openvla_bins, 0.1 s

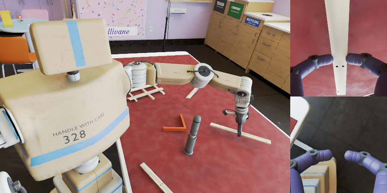R -184 380 357, 24 93 26, -74 35 -57, 18, tips 0 -18 130, 0 17 131. L 509 199 1044, 16 87 47, 41 -49 77, 19, tips 0 19 130, 0 -16 131. Base. Camera 758, 6 -83 -56

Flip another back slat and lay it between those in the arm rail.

128 128 128 128 128 128 37 128 128 128 128 128 128 128 123 125 128 128 128 7 128 127 128 128 129 128 128 128 128
